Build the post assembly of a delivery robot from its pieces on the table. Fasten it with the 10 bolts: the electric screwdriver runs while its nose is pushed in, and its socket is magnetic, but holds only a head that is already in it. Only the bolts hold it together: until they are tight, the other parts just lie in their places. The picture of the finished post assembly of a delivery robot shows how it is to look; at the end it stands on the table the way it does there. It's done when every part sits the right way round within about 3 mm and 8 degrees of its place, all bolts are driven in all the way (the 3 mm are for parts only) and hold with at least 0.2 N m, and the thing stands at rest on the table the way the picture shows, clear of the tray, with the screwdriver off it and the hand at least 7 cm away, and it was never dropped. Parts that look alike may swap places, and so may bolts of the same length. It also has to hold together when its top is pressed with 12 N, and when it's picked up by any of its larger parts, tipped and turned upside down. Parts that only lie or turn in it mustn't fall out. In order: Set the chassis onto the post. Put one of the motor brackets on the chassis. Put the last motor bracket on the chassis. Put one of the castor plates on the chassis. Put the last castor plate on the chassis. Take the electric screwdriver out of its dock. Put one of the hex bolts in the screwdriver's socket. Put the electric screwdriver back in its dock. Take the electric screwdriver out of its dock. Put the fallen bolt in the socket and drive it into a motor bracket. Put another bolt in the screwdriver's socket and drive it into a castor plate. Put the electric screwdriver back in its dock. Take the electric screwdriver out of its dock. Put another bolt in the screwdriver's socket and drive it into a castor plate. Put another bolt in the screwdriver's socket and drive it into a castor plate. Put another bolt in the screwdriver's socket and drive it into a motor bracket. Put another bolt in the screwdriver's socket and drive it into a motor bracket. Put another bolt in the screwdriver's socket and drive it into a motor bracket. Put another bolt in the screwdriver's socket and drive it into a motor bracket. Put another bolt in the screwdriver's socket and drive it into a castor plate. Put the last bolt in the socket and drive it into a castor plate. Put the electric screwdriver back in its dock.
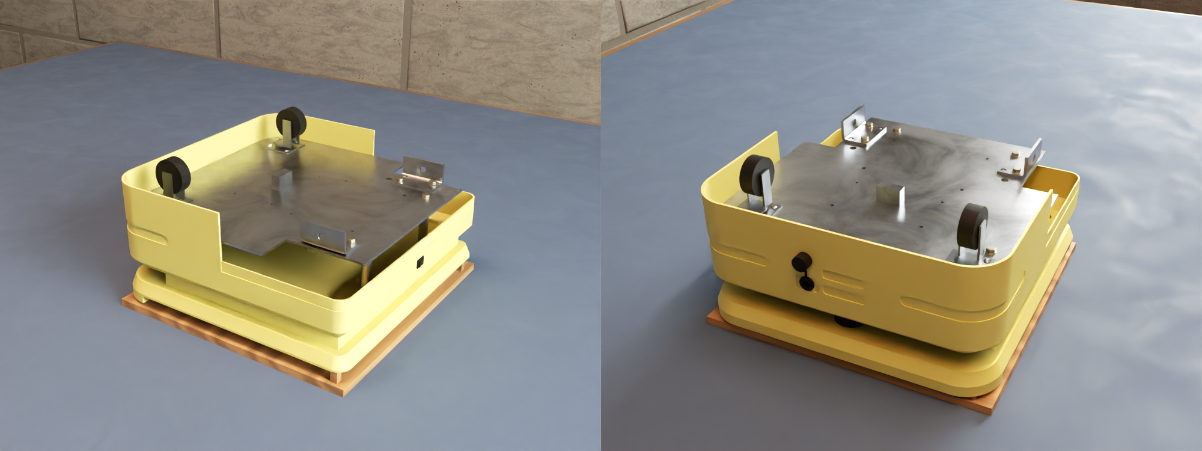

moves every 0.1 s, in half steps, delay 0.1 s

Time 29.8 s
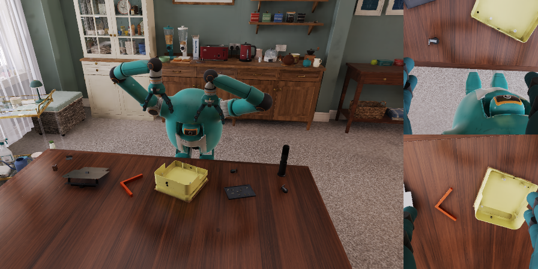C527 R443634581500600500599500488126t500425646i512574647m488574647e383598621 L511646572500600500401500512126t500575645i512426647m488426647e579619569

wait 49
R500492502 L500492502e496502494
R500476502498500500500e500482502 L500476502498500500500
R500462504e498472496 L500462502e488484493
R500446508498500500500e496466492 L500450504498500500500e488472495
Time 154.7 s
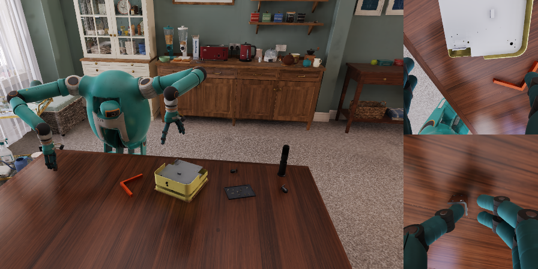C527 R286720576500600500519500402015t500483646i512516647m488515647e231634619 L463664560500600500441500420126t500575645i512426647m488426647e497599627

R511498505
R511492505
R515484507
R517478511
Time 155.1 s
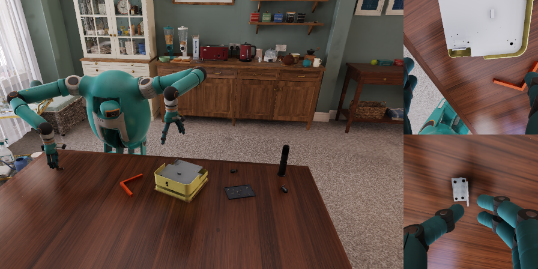C527 R289719577500600500519500402015t500483646i512516647m488515647e232634618 L463664560500600500441500420126t500575645i512426647m488426647e497599627

R514482509
R507488504
hold
R500498500
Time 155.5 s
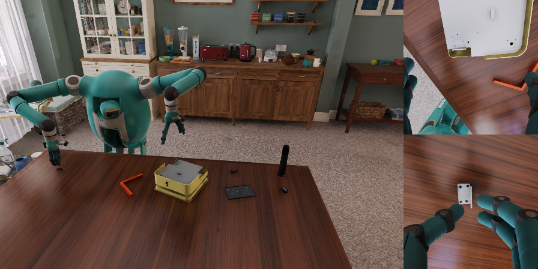C527 R291716578500600500519500402015t500483646i512516647m488515647e232633617 L463664560500600500441500420126t500575645i512426647m488426647e497599627

hold
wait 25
R501504498
R501510498
R500520500503504499500
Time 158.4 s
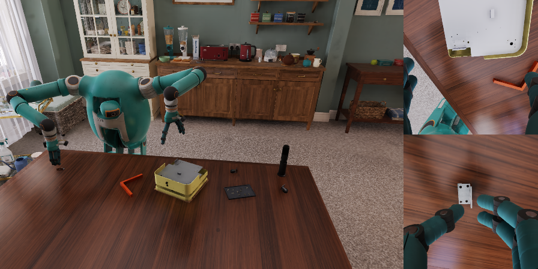C527 R291716578500600500519500402015t500483646i512516647m488515647e232633617 L463664560500600500441500420126t500575645i512426647m488426647e497599627

R500532500503506499500
R501536498
R500528500500502500500
R500520500500502500500
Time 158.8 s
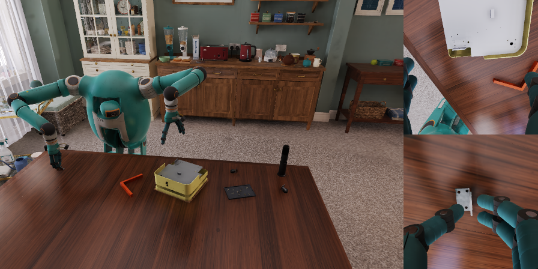C527 R291722578500600501516501401015t500483646i512516647m488515647e233637616 L463664560500600500441500420126t500575645i512426647m488426647e497599627

R502516501
R502512501
R500508500
hold
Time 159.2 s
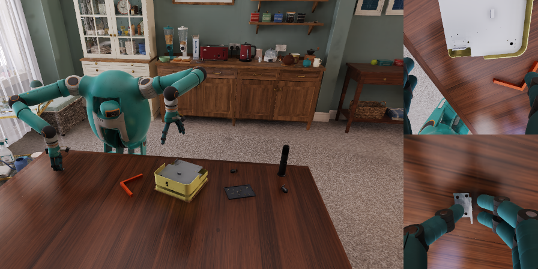C527 R291726578500600501515501401015t500483646i512516647m488515647e234639616 L463664560500600500441500420126t500575645i512426647m488426647e497599627

hold
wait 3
Rt500505500i500495500m500495500
hold
Rt500505500i500495500m500494500
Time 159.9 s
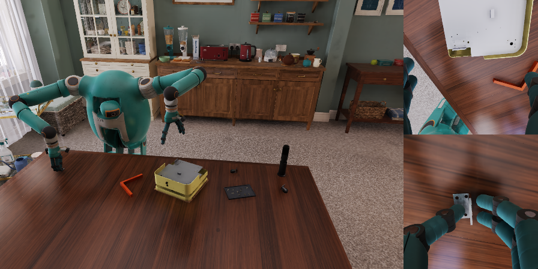C527 R291726578500600501516501401011t500486646i512514647m488513647e234640616 L463664560500600500441500420126t500575645i512426647m488426647e497599627

Rt500505500i500494500m500494500
Rt500505500i500495500m500494500
Rt500505500i500494500m500495500
Rt500502499i500498499m500498499
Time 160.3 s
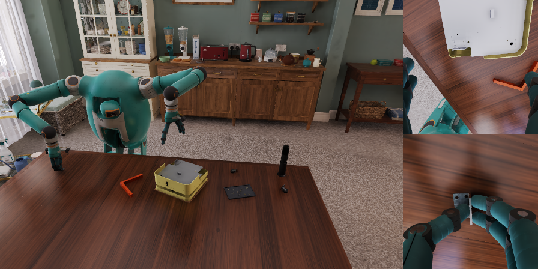C527 R291726578500600501516501401000t500491646i512508647m488508647e234640616 L463664560500600500441500420126t500575645i512426647m488426647e497599627

Rt500505497i500496497m500496497
R500502500t500508495i500494496m500493496
Rm500494497
Ri500494498m500494498
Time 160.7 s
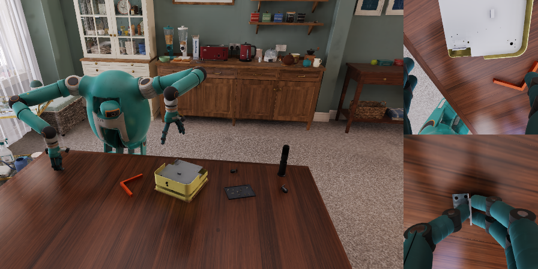C527 R291726578500600501516501401000t500492645i512507646m488507646e234640616 L463664560500600500441500420126t500575645i512426647m488426647e497599627

Rt500508497
hold
R500498500
R501494498m500493497
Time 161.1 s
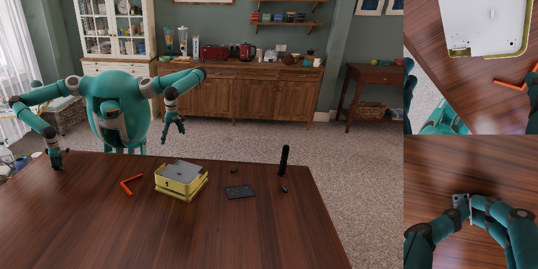C527 R291726578500600501516501401000t500492645i512507646m488507647e234640616 L463664560500600500441500420126t500575645i512426647m488426647e497599627

R501486498
R500474500
R500466500
R500472500e498478496
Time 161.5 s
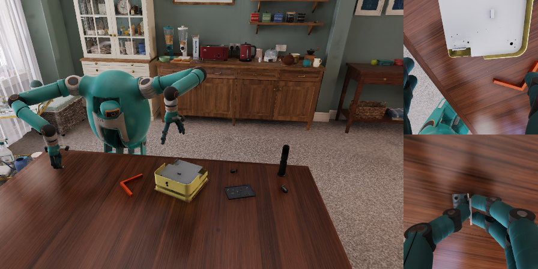C527 R292721578500600501515501401000t500492645i512507646m488507647e233637616 L463664560500600500441500420126t500575645i512426647m488426647e497599627

R500482500
hold
R500496500
hold
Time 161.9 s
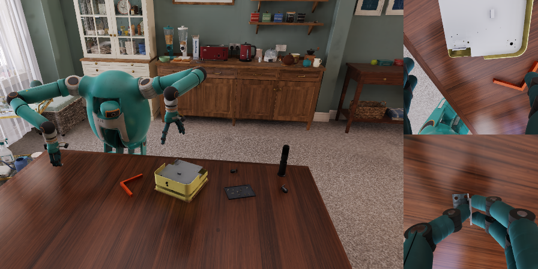C527 R292719578500600501516501401000t500492645i512507646m488507647e233635616 L463664560500600500441500420126t500575645i512426647m488426647e497599627

hold
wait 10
R500490500
R500478500
R500460500
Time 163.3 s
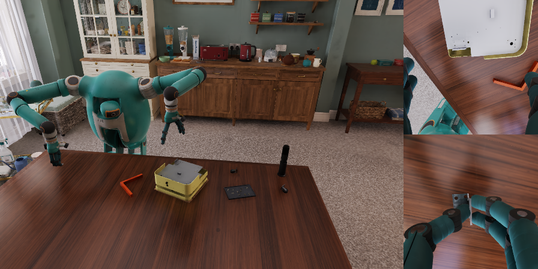C527 R292718578500600501516501401000t500492645i512507646m488507647e233634616 L463664560500600500441500420126t500575645i512426647m488426647e497599627

R502448501
R500452500
R500468500
R498484499
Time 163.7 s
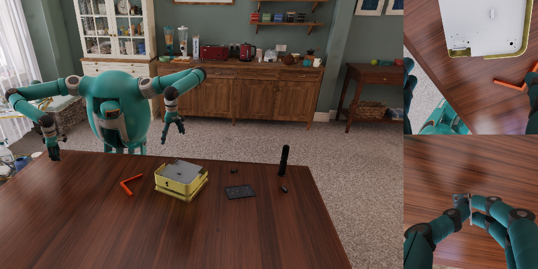C527 R292708578500600501516501401000t500492645i512507646m488507647e232628617 L463664560500600500441500420126t500575645i512426647m488426647e497599627

hold
hold
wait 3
B500502500
B499504500
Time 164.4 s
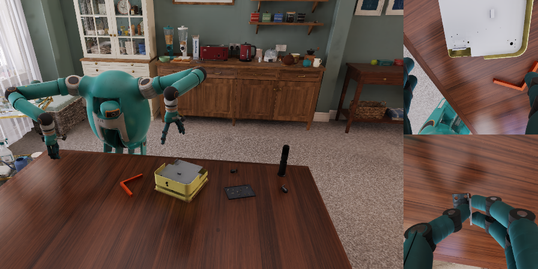C527 R291707578500600501516501401000t500492645i512507646m488507647e231628617 L463664560500600500441500420126t500575645i512426647m488426647e497599627

B499506500
R502498501 B498508500
B498510500
B498511500
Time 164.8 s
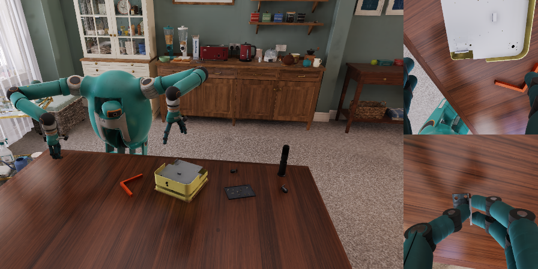C527 R295706578500600501516501401000t500492645i512507646m488507647e234628617 L466664560500600500441500420126t500575645i512426647m488426647e499599627

B497513500
B497515500
B497516500
B496518500
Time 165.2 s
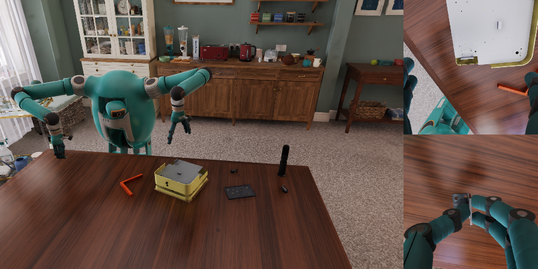C527 R301706579500600501516501401000t500492645i512507646m488507647e240628618 L472664561500600500441500420126t500575645i512426647m488426647e505599627

B496520500
B496521500
B495523500
B495524500
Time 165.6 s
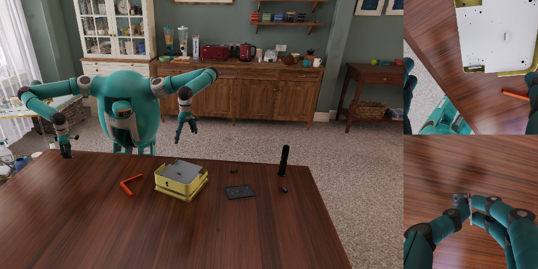C527 R310706580500600501516501401000t500492645i512507646m488507647e248628619 L481664562500600500441500420126t500575645i512426647m488426647e514599628

B495526500
B494527500
B494529501
B494530501
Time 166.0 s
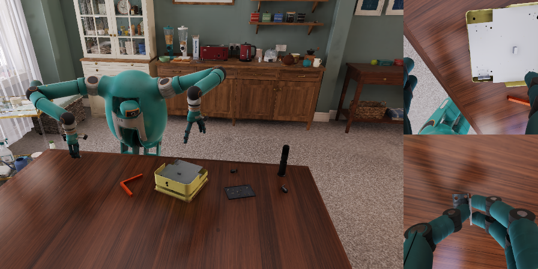C527 R322706581500600501516501401000t500492645i512507646m488507647e260628620 L493664563500600500441500420126t500575645i512426647m488426647e525599629

B494531500
B493532500
B493533500
B493534500
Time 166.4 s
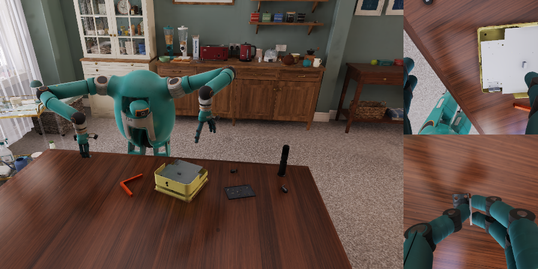C527 R336706582500600501516501401000t500492645i512507646m488507647e274628621 L507664564500600500441500419126t500575645i512426647m488426647e539599631

B493535500
B493536500
B492537500
B492537500
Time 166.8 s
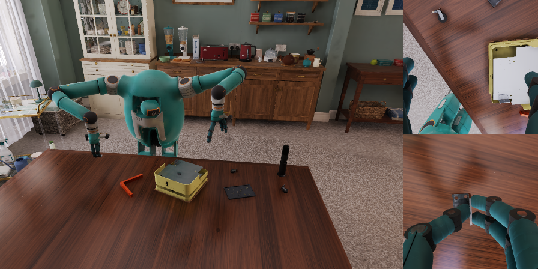C527 R352706583500600501516501401000t500492645i512507646m488507647e290628622 L523664565500600500441500419126t500575645i512426647m488426647e555599632

B492538500
B492539500
B492539500
B492539500
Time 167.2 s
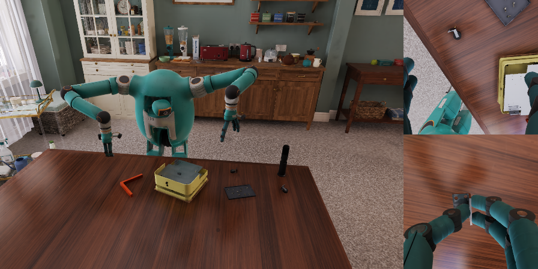C527 R369706585500600501516501401000t500492645i512507646m488507647e307628624 L541664567500600500441500419126t500575645i512426647m488426647e572599634

B492540501
B492540501
B492540500
B492540500
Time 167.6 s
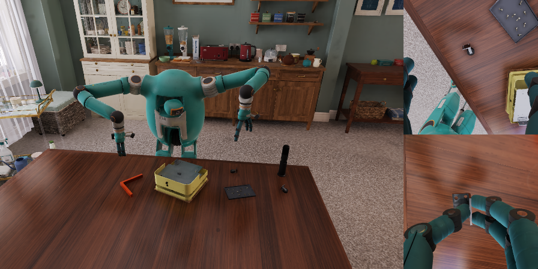C527 R387706586500600501516501401000t500492645i512507646m488507647e325628625 L559664569500600500441500419126t500575645i512426647m488426647e590599635

B492540500
B491540500
B491540500
B492540500
